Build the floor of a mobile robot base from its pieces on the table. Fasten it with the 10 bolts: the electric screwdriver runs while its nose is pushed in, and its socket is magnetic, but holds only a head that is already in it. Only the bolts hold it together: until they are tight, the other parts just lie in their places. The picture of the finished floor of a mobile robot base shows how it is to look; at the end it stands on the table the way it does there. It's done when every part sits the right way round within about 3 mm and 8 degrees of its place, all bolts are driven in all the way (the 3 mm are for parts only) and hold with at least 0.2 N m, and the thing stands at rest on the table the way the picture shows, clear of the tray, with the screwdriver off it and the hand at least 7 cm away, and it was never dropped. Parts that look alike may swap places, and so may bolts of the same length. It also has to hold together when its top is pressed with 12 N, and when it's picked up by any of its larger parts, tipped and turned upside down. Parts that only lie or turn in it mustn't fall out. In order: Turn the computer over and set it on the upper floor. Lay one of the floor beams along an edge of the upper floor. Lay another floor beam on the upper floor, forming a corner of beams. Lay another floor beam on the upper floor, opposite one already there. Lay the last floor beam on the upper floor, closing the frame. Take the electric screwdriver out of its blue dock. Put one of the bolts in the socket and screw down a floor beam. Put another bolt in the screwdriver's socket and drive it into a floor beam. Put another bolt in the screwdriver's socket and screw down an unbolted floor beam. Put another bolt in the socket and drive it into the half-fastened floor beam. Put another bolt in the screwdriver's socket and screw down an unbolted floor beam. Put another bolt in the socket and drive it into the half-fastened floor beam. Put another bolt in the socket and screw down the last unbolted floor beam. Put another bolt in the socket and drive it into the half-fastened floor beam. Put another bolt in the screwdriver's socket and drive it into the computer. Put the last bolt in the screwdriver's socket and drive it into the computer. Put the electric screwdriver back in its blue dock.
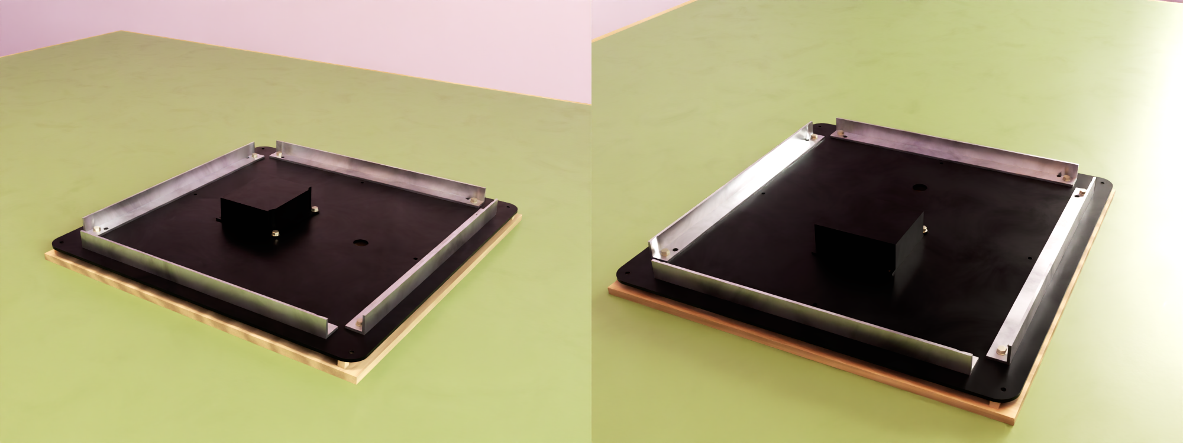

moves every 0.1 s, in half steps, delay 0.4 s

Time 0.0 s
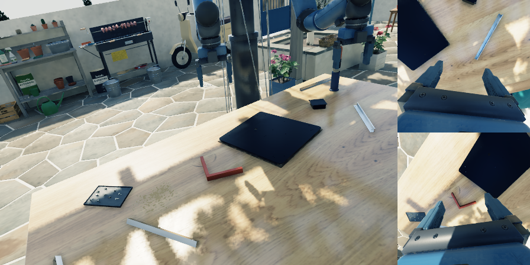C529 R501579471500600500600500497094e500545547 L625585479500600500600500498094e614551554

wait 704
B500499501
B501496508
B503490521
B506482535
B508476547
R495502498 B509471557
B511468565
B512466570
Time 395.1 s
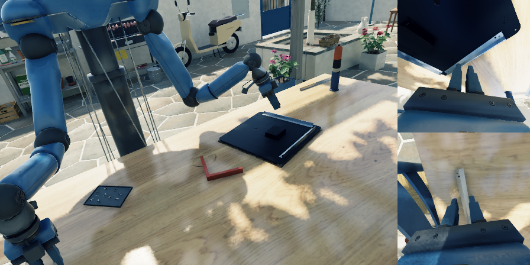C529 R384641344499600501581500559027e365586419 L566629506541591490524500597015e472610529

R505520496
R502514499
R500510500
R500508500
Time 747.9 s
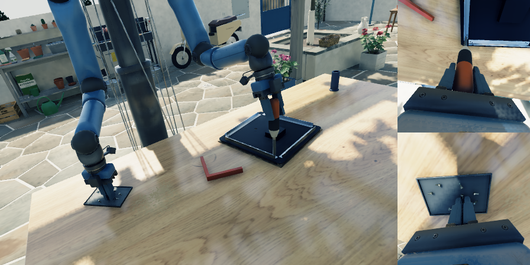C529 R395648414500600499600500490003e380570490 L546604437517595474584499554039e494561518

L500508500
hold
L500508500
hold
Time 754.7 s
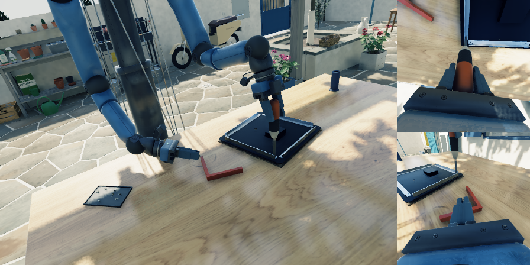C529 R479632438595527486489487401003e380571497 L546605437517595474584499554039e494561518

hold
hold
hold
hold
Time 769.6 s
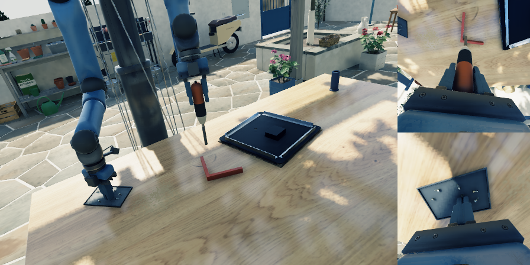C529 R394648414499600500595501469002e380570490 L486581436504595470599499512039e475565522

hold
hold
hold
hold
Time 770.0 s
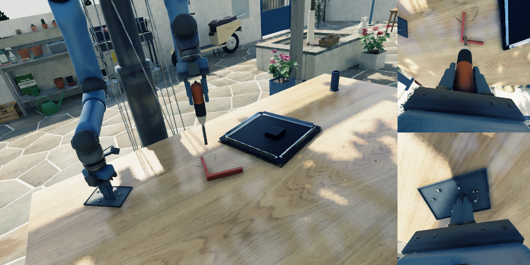C529 R395648414499600500595501469002e380570490 L486581436504595470599499512039e475565522

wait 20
R499500503
R501488504501500497500
R524474506501502485500
R550466516502504470500
R579472525503508456500
R603480531507512442500
R610486533511516436500
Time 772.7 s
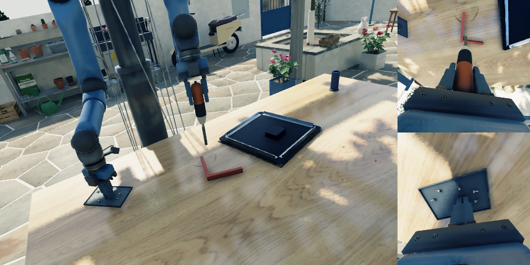C529 R395646415501600500595499469003e379570492 L486581436504595470599499512039e475566522

R609488531515520437500
R609486531521524441500
R608482533526528444500
R608480533530532447500
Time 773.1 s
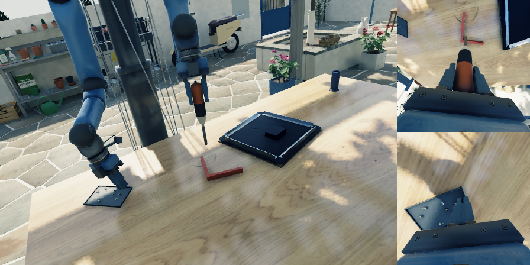C529 R414641420536593503586468461003e378571496 L486581436504595470599499512039e475565522

R609480531535536449500
R606482530541538453500
R602482529545538458500
R598484529548540463500
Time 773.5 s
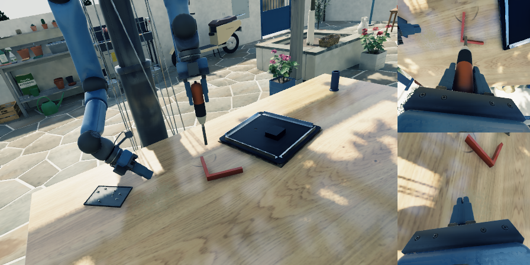C529 R438638427573568506557445439003e378571498 L486581436504595470599499512039e475565522

R593486528552540468500
R586488526553538475500
R576490521548534479500
R557496516537526485500
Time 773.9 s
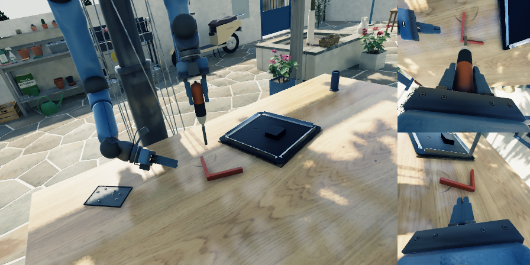C529 R462633434592540499518456412003e379571498 L486581436504595470599499512039e475565522

R536498510523516492500
R517498507511508496500
R505500502
hold
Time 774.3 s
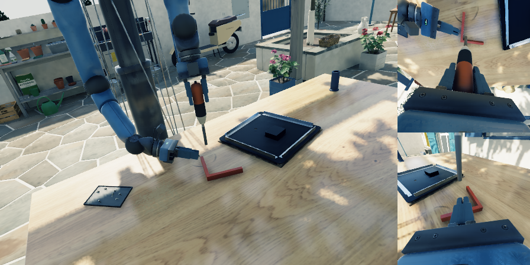C529 R480631439596525485487491401003e381571497 L486581436504595470599499512039e475565522

hold
hold
hold
hold
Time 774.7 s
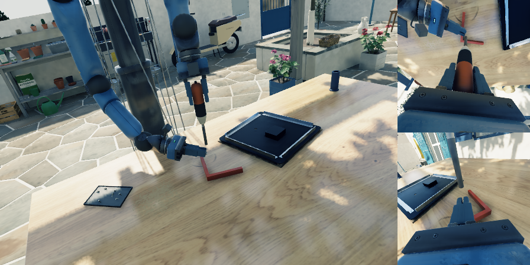C529 R484631440595524482481499402003e381571497 L486581436504595470599499512039e475565522

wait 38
L499498503
hold
R492496503
R482494504
R462496501492494503500
R439498496481486507500
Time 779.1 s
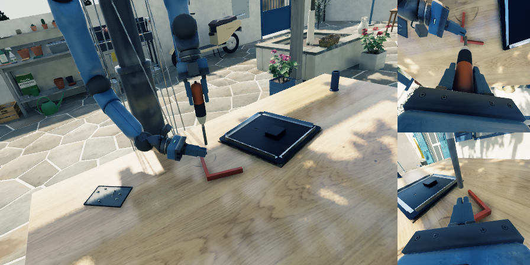C529 R484631440595524482481499402003e381571497 L486581436504595470599499512039e475566522

R424504489466476517500
R414510480451466524500
R409516473447460530500
R407518472448460534500
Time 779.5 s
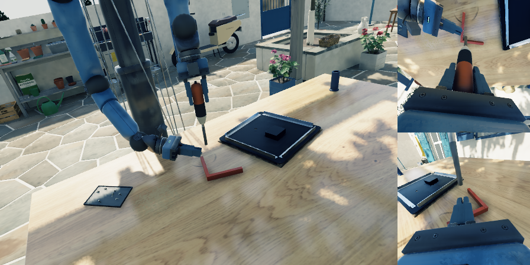C529 R475630440596526485487492401003e378571501 L486581436504595470599499512039e475566522

R407518472452460539500
R409518471456462543500
R406518468459464547500
R401520468465464549500
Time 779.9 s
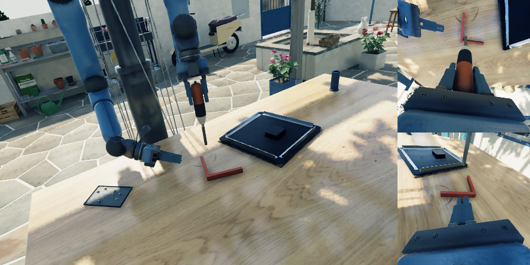C529 R455633434591542499519456412003e377571501 L486581436504595470599499512039e475566522

R400518466470466553500
R400516466474470556500
R399514466479474559500
R395512468486476560500
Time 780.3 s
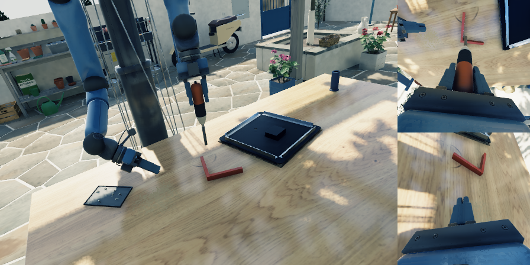C529 R434638428571571504558446438003e378571500 L486581436504595470599499512039e475566522

R399512468489480559500
R408512469493484556500
R429512475497490544500
R453512483498494529500
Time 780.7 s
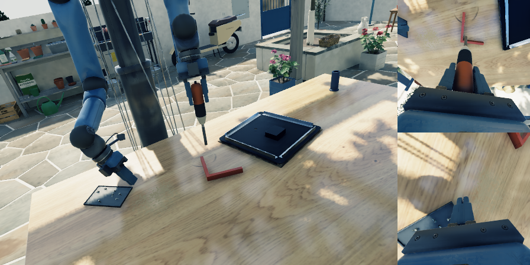C529 R411641421534594503587470461003e378571496 L486581436504595470599499512039e475566522

R475514490497496516500
R493518498
R500520500
R502518499500500500514
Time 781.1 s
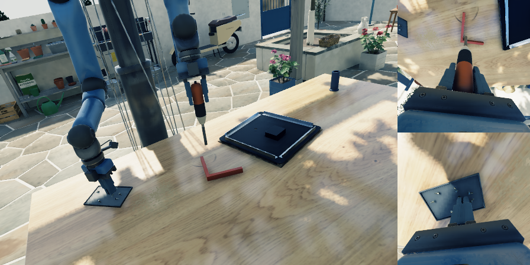C529 R395644415502600501595498469003e379570492 L486581436504595470599499512039e475566522

R500510500500500500506
R501508502
hold
hold
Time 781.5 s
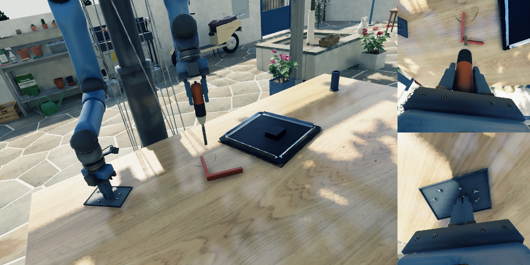C529 R394648415499600500595501469003e379570491 L486581436504595470599499512039e475566522

hold
hold
hold
hold
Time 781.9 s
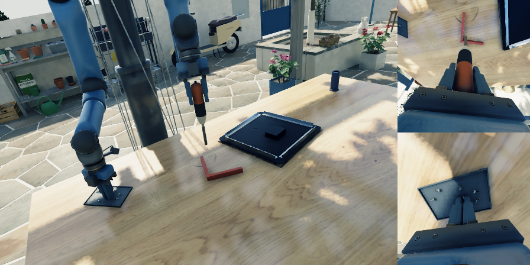C529 R394648414499600500595501469007e380570491 L486581437504595470599499512039e475566522

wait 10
R501502502
R501496502
R500486500
R500472500
R499472503
R499480504499498498500
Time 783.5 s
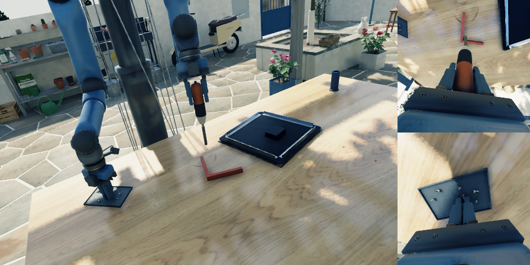C529 R394648415499600500595501469007e380570491 L486581436504595470599499512039e475566522

R499490503
R500496500
hold
hold
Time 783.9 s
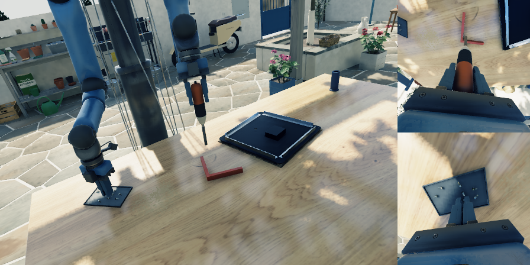C529 R394642415500600500595500470007e379570492 L486581436504595470599499512039e475566522

hold
hold
hold
hold
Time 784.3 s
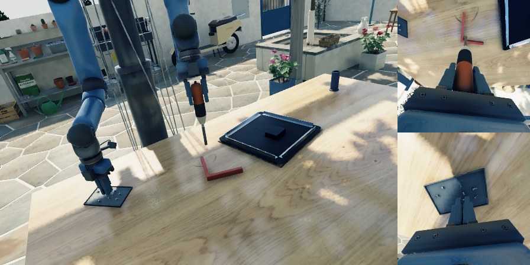C529 R394642415500600500595500470007e379570492 L486581436504595470599499512039e475566522

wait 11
R500504500500494500500
R502508499500488500500
R504514499500480500500
R504520499501474502500
R502520499501478502500
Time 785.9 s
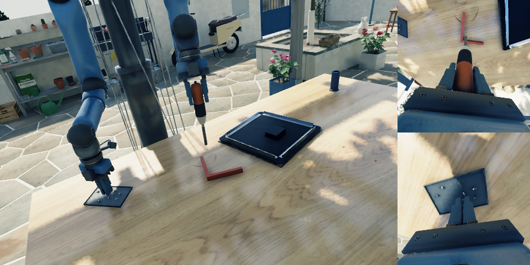C529 R394642415500600500596500472007e379570492 L486581436504595470599499512039e475566522

R501516497500488500500
R500512500
R501512502
R499514504500500500497
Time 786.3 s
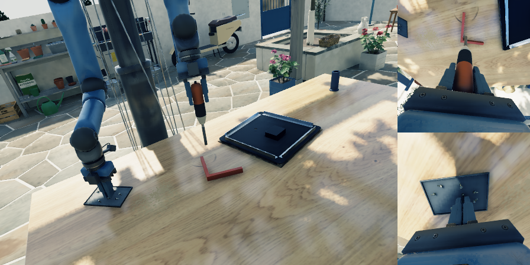C529 R395647414499600501599501488007e380570491 L486581436504595470599499512039e475566522

hold
hold
hold
R498514505504502499507
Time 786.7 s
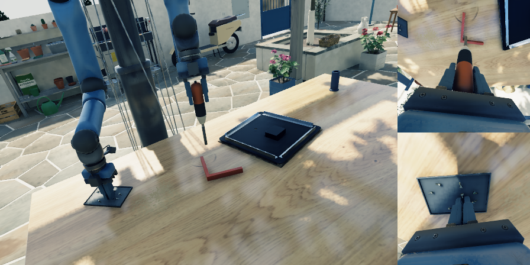C529 R395647414499600500599501490007e380570490 L486581437504595470599499512039e475565522

hold
hold
hold
R499514504502500499497
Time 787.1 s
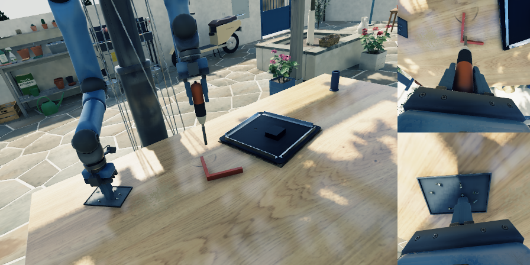C529 R395647414499600500599501490000e380570490 L486581437504595470599499512039e475566523

hold
R498514505
R498514505502500499507
hold
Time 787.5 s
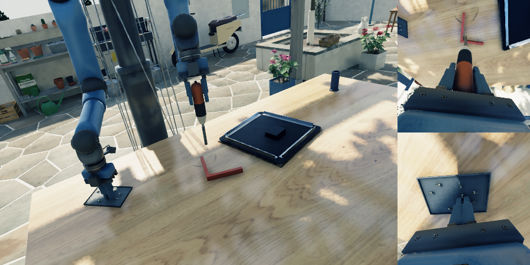C529 R395647414499600500599501490004e380570489 L486581437504595470599499512039e475566522

hold
R498514505500502500497
hold
hold
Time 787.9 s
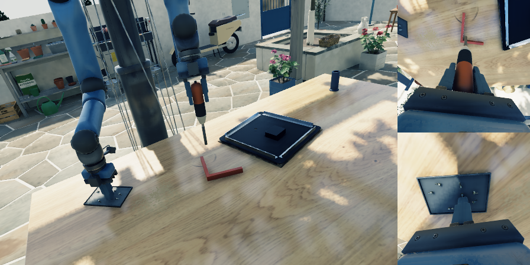C529 R395647414499600500600501490001e380570489 L486581437504595470599499512039e475566522

hold
hold
hold
hold
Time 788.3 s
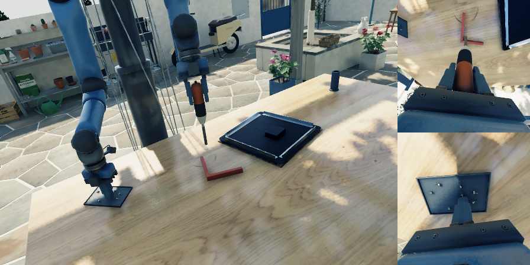C529 R395647414499600499599501490000e380570490 L486581437504595470599499512039e475566522

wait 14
R498510505
R498502505
R507490508502502495500
R534476511504506482500
R562470518504510464500
R587476528505516449500
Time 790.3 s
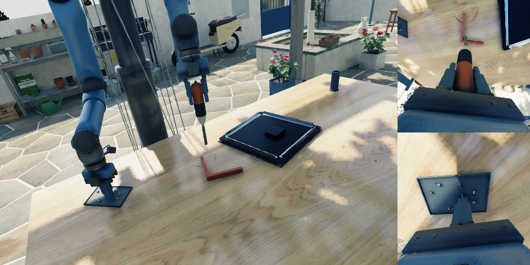C529 R395647414499600500599501490000e380570490 L486581437504595470599499512039e475566522

R603484533511522441500
R610486533514526440500
R610486535521528439500
R610484533528532441500
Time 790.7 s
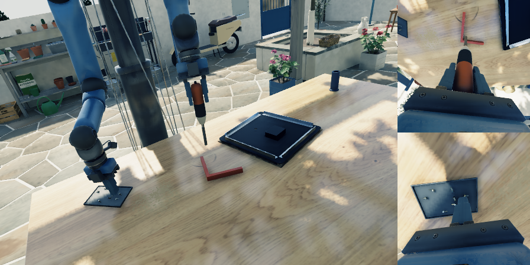C529 R405643417519598502597482484000e379571494 L486581436504595470599499512039e475566522

R607480531533536445500
R603480533537540448500
R601480532542542453500
R599478532548542457500
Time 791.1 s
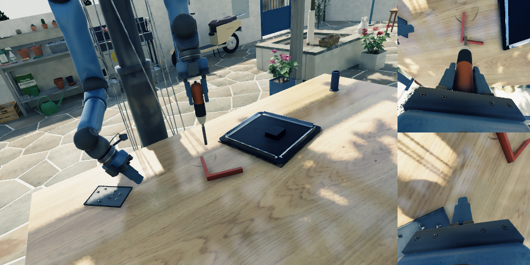C529 R429640424560580506575446461000e378571497 L486581436504595470599499512039e475566522

R599480532553542459500
R598484530557544464500
R597486527559542468500
R585490524554538474500
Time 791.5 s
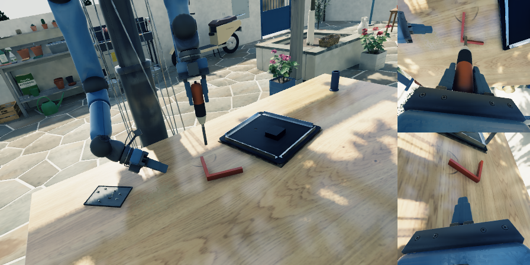C529 R452635431586551503536443426000e378571498 L486581436504595470599499512039e475566522

R569492520546532481500
R546494515534522488500
R527496509521514493500
hold
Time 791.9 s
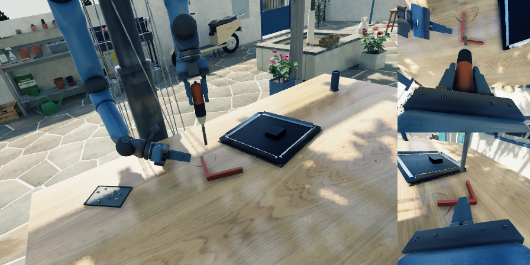C529 R474632437595529490498476403000e380571498 L486581436504595470599499512039e475566522

hold
R500500500
hold
hold
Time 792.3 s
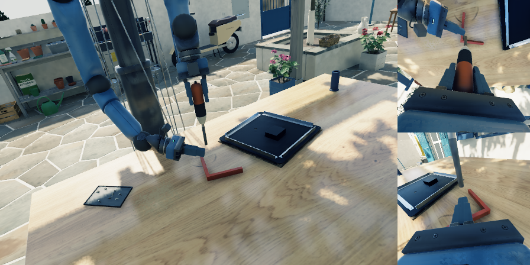C529 R483631440595525482482499402000e381571497 L486581436504595470599499512039e475566522

hold
hold
hold
hold
